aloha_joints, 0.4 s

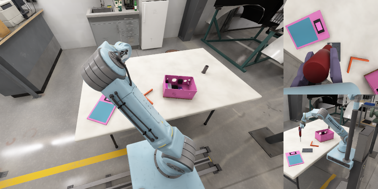R joints -50 44 -59 95 51 66 79, 634 186 1093, 32 30 -90, 75 -66 5, 34. Torso joints 584. Base. Camera 14 166 1566, 61 -16 -78, -25 -97 0
[-0.877, 0.768, -1.028, 1.650, 0.883, 1.151, 1.386, 0.47, 0.584, 0.000, 0.000, 0.000]

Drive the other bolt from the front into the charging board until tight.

[-0.810, 0.702, -1.112, 1.722, 0.794, 1.179, 1.447, 0.00, 0.584, 0.000, 0.000, 0.000]
